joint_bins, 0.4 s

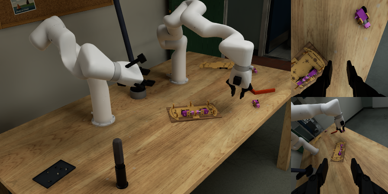R joints 32 -43 -57 141 34 71 -74, 401 -330 330, 24 89 -39, 78 -42 -46, 55. L joints 64 43 -57 93 30 73 -81, 575 151 123, -14 14 -98, 98 15 -12, 36. Camera 1227 -1187 815, -63 64 -44, 73 68 -6

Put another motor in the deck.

128 128 128 128 128 128 128 159 97 157 126 84 136 157 169 102
